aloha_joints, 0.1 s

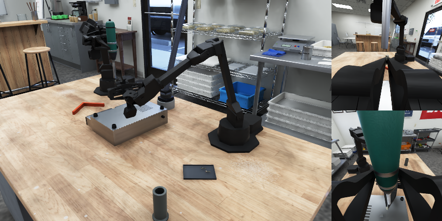R joints 48 15 65 56 52 119, 346 42 389, -2 95 -32, 100 3 1, 37. L joints 35 18 107 105 72 53, 343 43 233, -20 -98 3, -98 20 0, 2. Camera 943 953 587, -64 -65 -41, -71 71 -2
[0.612, 0.308, 1.859, 1.833, 1.253, 0.922, 0.03, 0.832, 0.266, 1.129, 0.985, 0.904, 2.079, 0.56]

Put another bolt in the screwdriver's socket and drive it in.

[0.607, 0.304, 1.854, 1.824, 1.257, 0.937, 0.00, 0.832, 0.266, 1.129, 0.985, 0.904, 2.079, 0.41]
